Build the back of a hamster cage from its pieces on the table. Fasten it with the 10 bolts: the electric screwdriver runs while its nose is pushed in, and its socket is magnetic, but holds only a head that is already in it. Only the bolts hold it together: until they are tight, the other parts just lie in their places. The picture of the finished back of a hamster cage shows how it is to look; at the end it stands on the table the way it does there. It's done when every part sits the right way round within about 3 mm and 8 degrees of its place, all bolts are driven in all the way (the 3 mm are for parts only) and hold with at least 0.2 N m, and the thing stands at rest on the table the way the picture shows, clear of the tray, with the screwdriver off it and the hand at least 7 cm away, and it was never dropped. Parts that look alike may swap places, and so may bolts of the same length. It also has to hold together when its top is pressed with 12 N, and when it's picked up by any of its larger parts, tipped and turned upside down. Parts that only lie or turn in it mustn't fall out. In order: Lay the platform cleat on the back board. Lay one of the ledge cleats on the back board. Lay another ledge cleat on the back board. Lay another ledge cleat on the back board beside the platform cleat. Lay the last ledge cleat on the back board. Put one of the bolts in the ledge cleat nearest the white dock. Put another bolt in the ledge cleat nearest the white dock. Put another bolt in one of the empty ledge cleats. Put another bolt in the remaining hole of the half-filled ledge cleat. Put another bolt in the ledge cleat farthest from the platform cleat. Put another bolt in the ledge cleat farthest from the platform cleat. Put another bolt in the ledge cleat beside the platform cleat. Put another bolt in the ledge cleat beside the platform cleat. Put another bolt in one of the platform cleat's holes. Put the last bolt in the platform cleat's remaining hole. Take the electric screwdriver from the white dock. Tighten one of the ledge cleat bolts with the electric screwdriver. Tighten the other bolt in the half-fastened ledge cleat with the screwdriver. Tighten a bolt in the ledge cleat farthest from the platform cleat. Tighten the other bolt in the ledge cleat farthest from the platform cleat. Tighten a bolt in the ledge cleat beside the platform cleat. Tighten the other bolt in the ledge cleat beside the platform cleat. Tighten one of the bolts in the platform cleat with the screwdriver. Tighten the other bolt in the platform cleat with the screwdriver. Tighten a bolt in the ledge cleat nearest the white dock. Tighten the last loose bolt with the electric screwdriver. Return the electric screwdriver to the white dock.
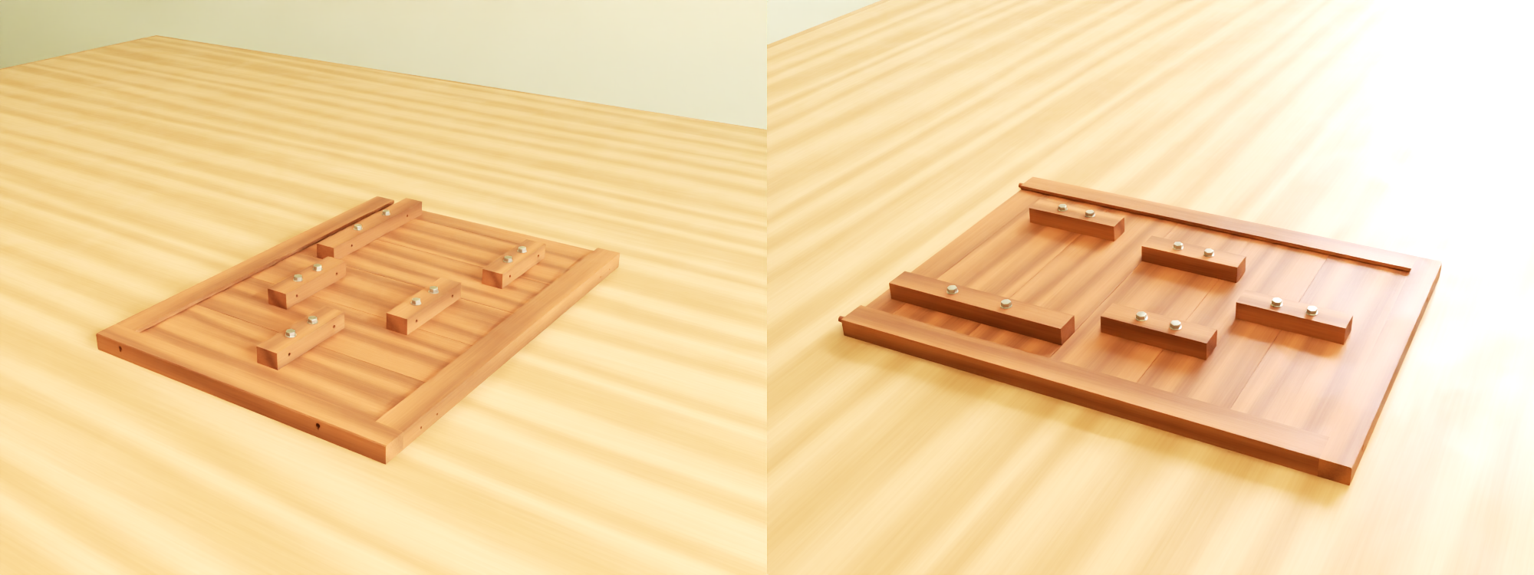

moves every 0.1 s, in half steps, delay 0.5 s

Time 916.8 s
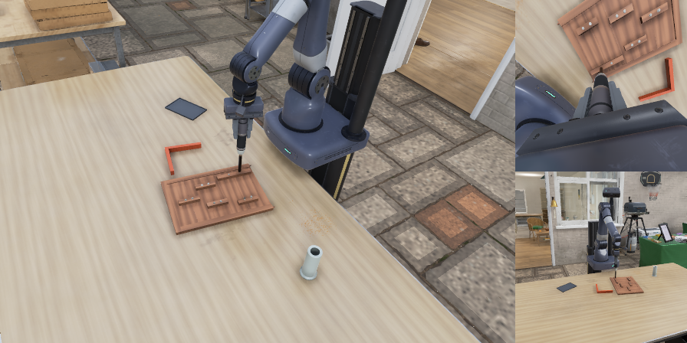C543 R501673477501600498402500479030e543552516

hold
hold
R500508502
hold
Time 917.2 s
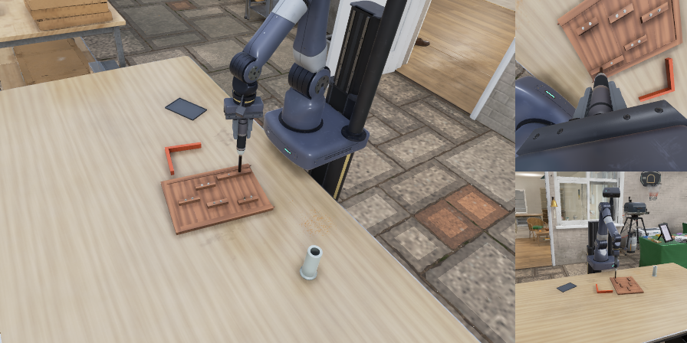C543 R501673477501600498402500479030e543552516

hold
hold
hold
hold
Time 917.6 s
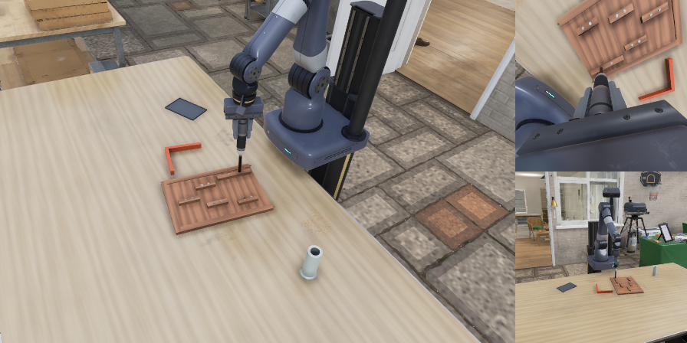C543 R501673477501600498402500479030e543552516

hold
R500508502
hold
hold
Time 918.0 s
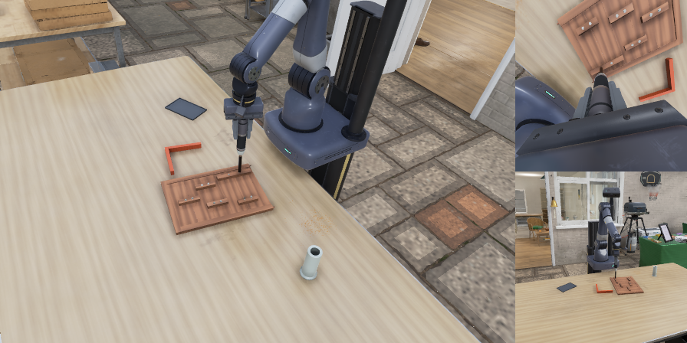C543 R500673477501600498402500479030e543552515

hold
hold
hold
hold
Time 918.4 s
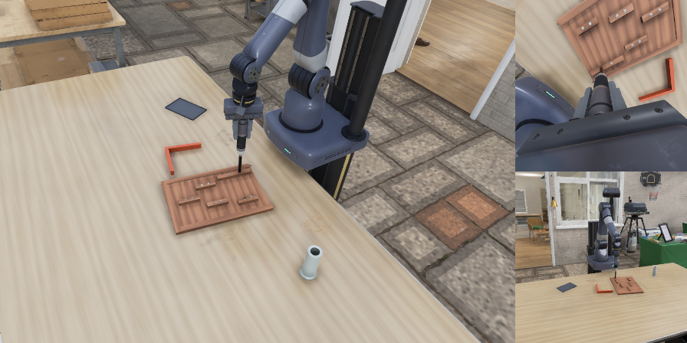C543 R500674477501600498402500479030e543552515

R502508502
hold
hold
R500506502
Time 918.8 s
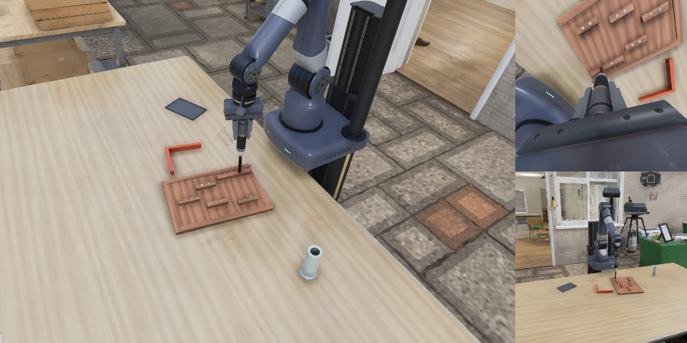C543 R500674477501600498402500479030e543552515

hold
hold
hold
R500508502
